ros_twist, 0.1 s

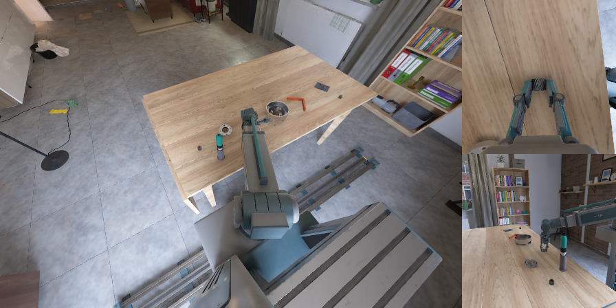R 482 -316 29, -6 -30 -95, -98 20 0, 26. Base. Camera 14 136 844, 45 -26 -85, -50 -87 0

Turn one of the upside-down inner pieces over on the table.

twist: {linear: {x: -0.002, y: -0.013, z: 0.011}, angular: {x: 0.65, y: -0.13, z: -0.01}}
gripper: {position: 0.015}
cmd_vel: {linear: {x: 0.000, y: 0.000}, angular: {z: 0.00}}
